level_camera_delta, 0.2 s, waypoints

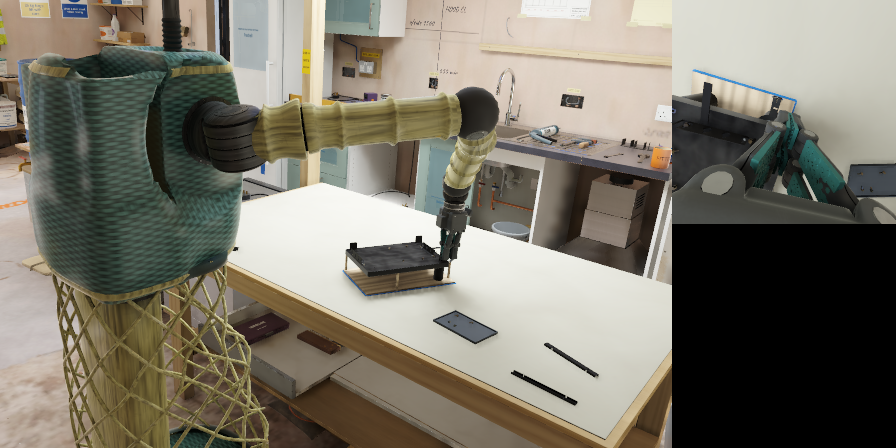R 382 701 1718, 0 100 0, 36 0 -93, 0. Base. Camera 800, 1 34 94, 100 -4 0

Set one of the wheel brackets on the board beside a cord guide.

R500500500500500500514 B500500500
